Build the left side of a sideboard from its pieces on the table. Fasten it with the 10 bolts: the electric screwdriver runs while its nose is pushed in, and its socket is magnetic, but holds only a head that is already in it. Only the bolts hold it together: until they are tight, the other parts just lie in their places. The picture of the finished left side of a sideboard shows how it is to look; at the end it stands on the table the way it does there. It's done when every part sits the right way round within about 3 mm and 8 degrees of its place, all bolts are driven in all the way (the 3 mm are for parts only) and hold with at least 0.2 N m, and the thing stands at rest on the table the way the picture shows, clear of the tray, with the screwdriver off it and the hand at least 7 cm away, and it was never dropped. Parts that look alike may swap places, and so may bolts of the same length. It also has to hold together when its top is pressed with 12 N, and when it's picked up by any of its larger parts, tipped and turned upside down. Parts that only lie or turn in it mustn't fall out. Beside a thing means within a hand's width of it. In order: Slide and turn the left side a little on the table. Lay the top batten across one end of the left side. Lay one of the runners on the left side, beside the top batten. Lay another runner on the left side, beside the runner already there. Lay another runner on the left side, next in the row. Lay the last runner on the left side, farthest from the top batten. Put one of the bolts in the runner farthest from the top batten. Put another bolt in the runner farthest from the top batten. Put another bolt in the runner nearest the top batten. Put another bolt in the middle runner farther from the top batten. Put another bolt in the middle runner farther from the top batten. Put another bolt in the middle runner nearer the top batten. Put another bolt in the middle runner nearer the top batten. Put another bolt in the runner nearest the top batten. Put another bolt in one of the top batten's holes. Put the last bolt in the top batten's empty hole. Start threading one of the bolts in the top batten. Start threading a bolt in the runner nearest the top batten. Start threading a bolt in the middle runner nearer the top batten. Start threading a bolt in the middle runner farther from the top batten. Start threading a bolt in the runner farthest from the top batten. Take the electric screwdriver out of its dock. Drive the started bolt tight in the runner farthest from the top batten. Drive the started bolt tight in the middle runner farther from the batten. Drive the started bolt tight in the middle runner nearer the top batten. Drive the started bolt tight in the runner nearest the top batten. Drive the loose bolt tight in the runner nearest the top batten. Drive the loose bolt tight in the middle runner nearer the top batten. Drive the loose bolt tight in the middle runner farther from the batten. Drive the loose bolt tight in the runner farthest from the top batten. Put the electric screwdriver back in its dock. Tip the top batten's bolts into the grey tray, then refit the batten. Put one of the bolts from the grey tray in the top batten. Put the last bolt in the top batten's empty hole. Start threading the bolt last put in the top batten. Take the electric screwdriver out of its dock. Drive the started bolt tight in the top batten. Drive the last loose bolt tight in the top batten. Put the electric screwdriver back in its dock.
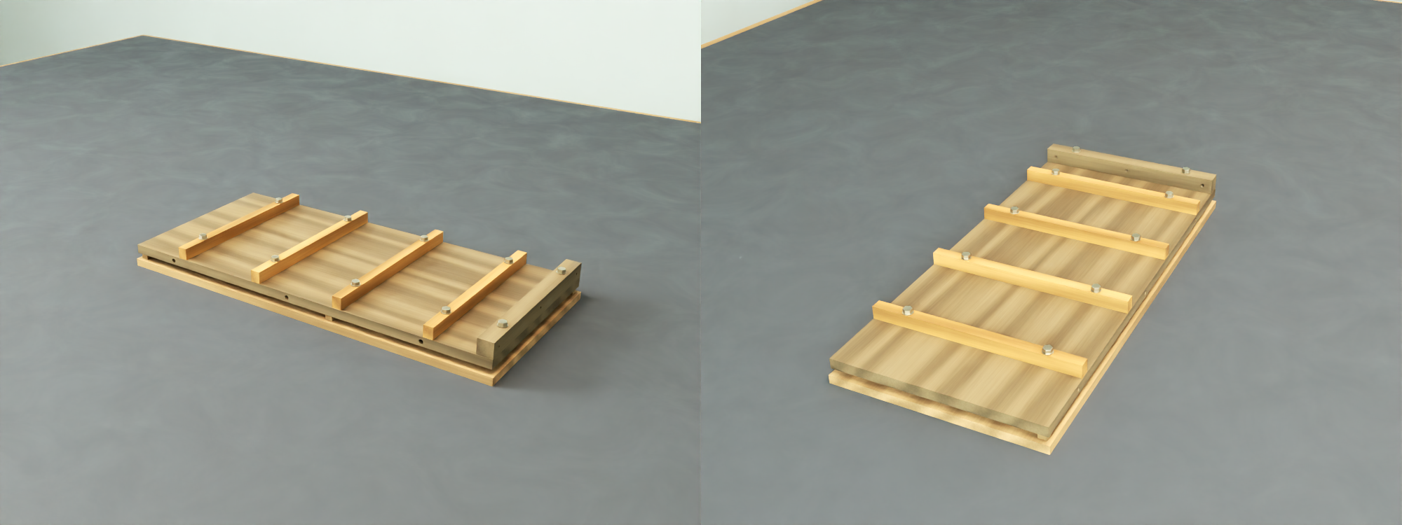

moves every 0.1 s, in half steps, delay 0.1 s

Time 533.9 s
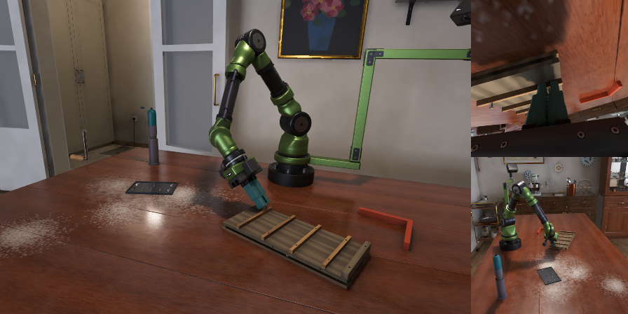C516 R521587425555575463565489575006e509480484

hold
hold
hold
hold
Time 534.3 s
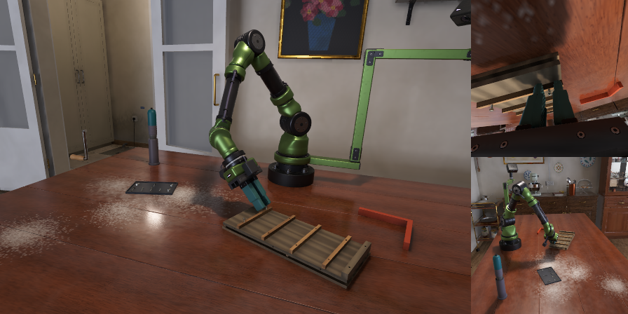C516 R521588425555575463565489575011e509480484

hold
R500496500
R498492500
R498490502
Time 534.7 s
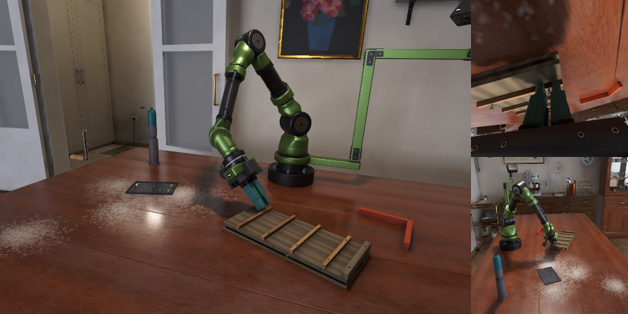C516 R521587425556575463565489575011e509479484

R498490502
R498490502
R498492502
R498494502
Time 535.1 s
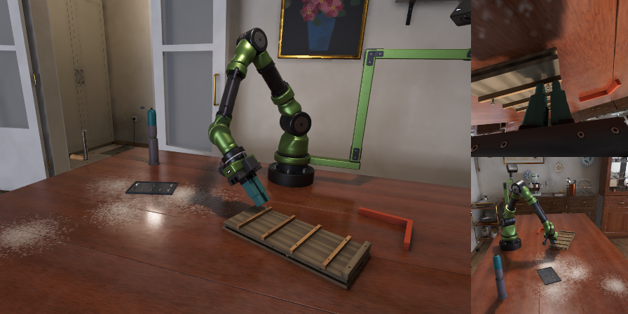C516 R520585425555575463565489575011e511478485

hold
hold
hold
Re480508523
hold
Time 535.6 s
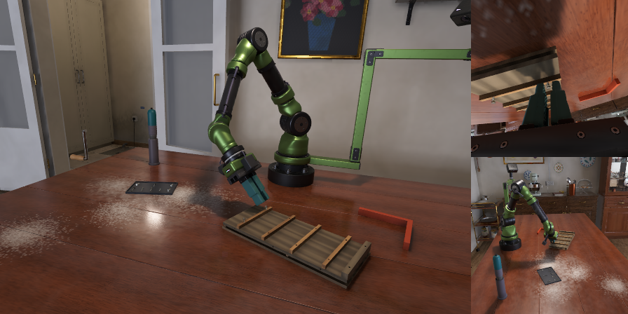C516 R520584425555575463565489575011e509479487

hold
hold
hold
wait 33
R498496502500502500500
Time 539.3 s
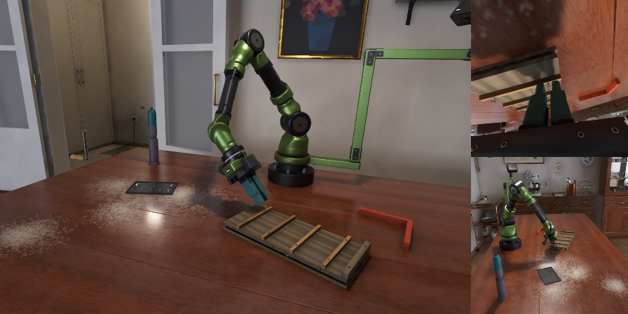C516 R520584425555575463565489575011e508479488

R495490505502504498517e514490498
R492482515507510497500
R486476524511520494500e540474500
R479472539520534489500e555468497
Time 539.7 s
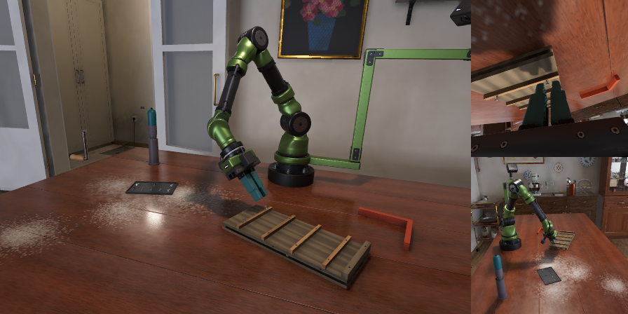C516 R518581428554575462571484569013e514475488

R474468546525544486500e561468500
R473466552527550484500
R473466552527552482500
R469472552527554482500
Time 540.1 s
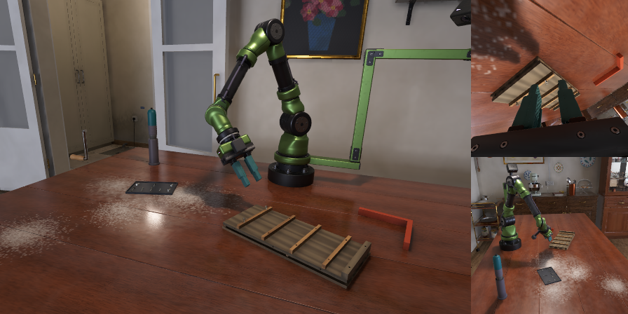C516 R512573440548577458587464533028e526469491

R463482551527554482500
R460490548526554480500e511496506
R456496548524554480500
R456496546522554479500
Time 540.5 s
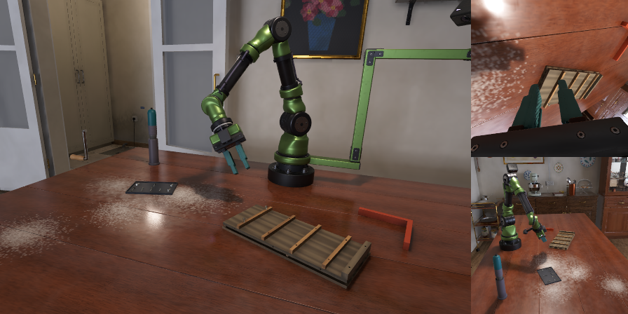C516 R503570450541579454585449487028e530467494

R458496548520556479500
R462498549520556479500
R464498549520556477500e496502497
R462500545518556477500
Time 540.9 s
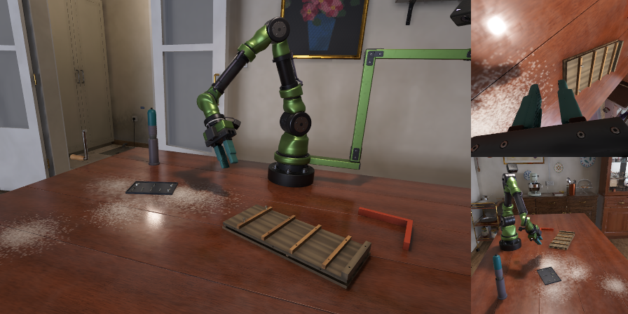C516 R495570460534580451565442451028e529467495

R460502536516554476500
R452504523514556476500
R443508511512556474500
R439512500512556474500
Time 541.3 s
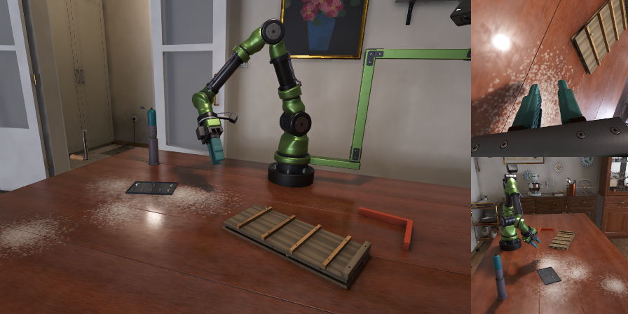C516 R484571467527580447520441422028e524470494

R436516496512556474500
R434518495510556473500
R434516495508558473500
R432514493506558473500
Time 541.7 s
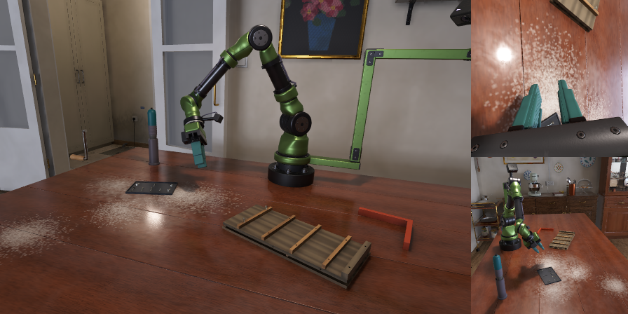C516 R471574466521580444479448418028e516473491

R432514493504556472500
R430516495504556472500
R430518495503556470500
R428518494501556470500
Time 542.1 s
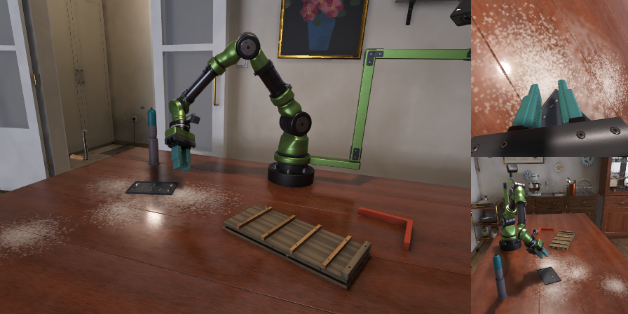C516 R454578464512579439431463438028e505482486

R428518496501556470500
R428516496499556469500
R427516498497554469500
R431518501497550469500
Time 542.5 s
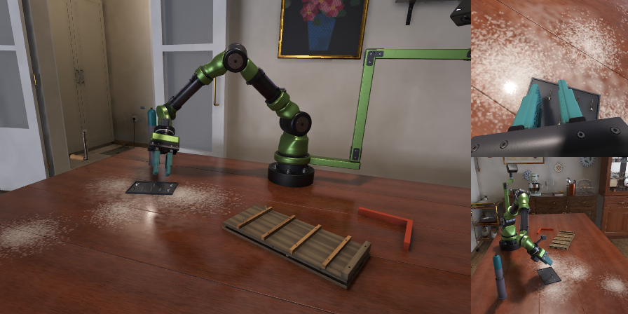C516 R438582464505576436405483473028e496492482

R439522502496546473500
R453522501497536479500
R467520501498524488500
R482516501499512494500
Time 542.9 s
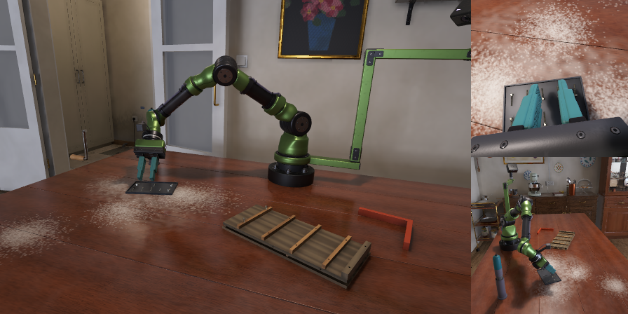C516 R427586464500575434400500500028e490501481

R492512499
hold
hold
hold
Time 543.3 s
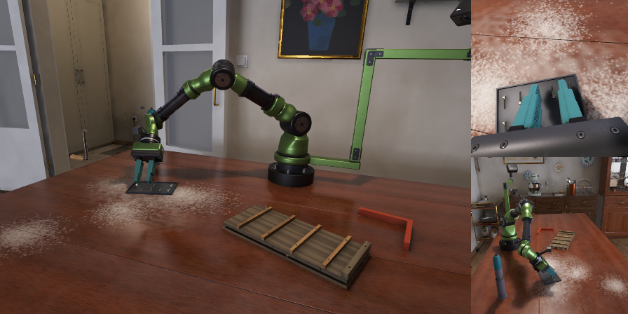C516 R426588464499575434400500501028e489502481

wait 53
R500500500500500500485
R500504500500502500500
R498508498
R497510495500502500500
R497510495500502500500
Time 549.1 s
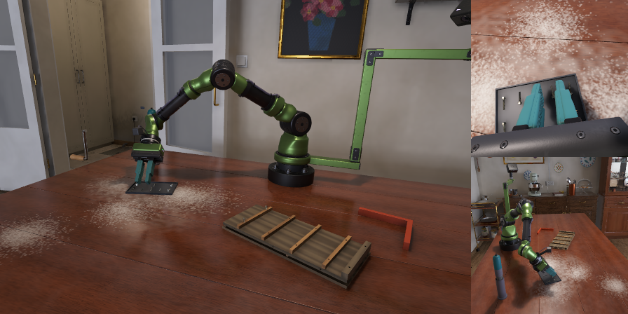C516 R426589463499575434400500502013e488503481

R496512497500502500500
R498512500
R500512500
R500510500
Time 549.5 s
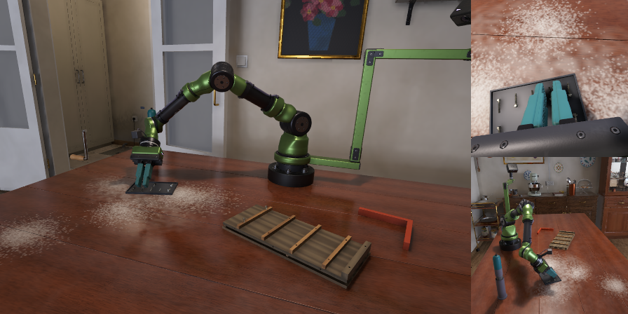C516 R425591463498575434400500504013e488504481

R500508500
R500506500500500500487
R500508500
hold
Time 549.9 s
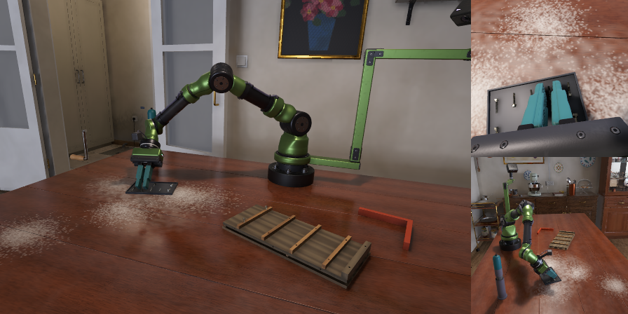C516 R425592463498574433400500504012e487505481

hold
hold
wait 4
Re499492520
hold
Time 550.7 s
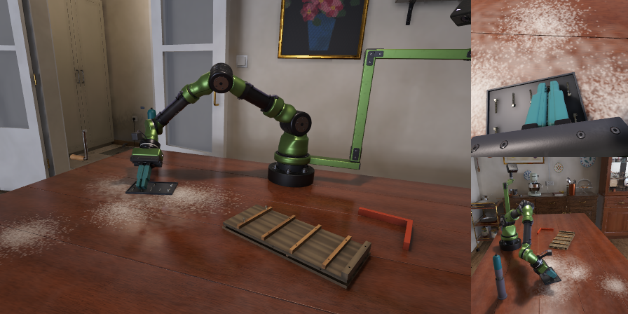C516 R425592463498574433400500504006e487504483

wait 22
R502504500
R502500498
R508490499502500500500
R518476501504500503500
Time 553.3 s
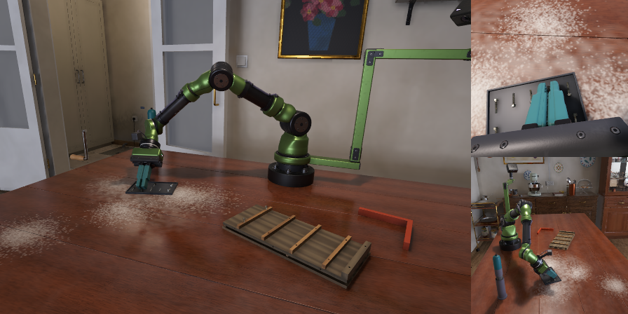C516 R426592463498575434400500504006e488502483

R535468500507498505500
R553466498515496508500
R571466499520494511500
R587468500522492514500
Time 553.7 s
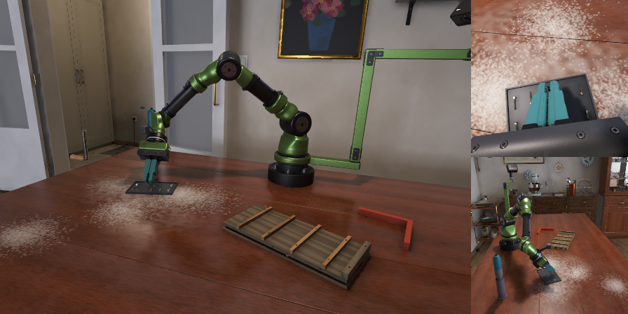C516 R435585463494580440400494502006e499489480

R595472501526492516500
R599472502526492514500
R601472502526492512500
R603472502528492513500
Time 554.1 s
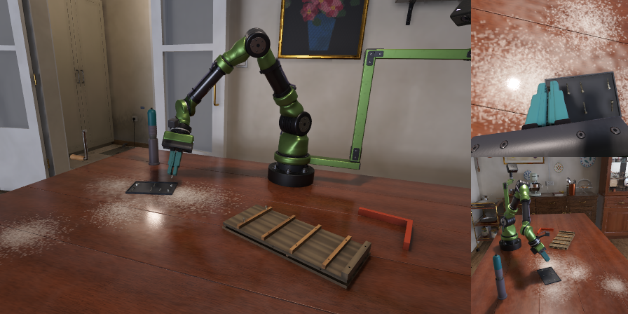C516 R456579463487588455402482494006e523473480

R595474503526492512500
R583478501523492510500
R575480500521492509500
R568482495521494507500
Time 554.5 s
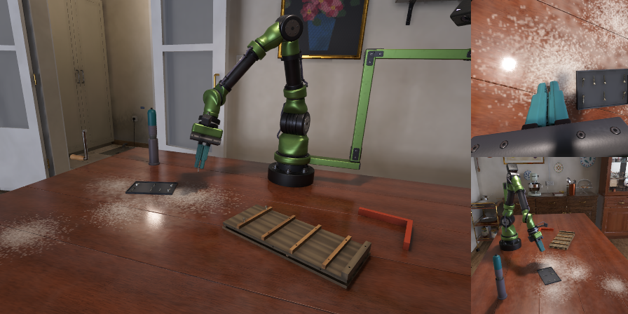C516 R476573463480594471405475484006e544464494

R560484490519494507500
R557486487519494507500
R559488471521494509500
R565492452525494510500
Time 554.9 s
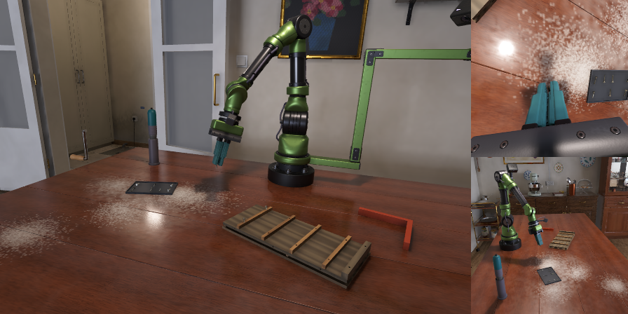C516 R489570461475595484407472475006e550464507

R566496440527492510500
R566500432527492510500
R566504430527492508500
R566506428527492508500
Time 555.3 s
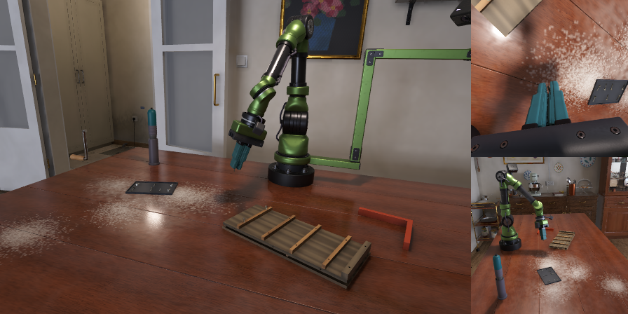C516 R504569447467594502412470464006e550464496

R557508424527492508500
R543512420527492506500
R528516413525492506500
R519520406525492506500
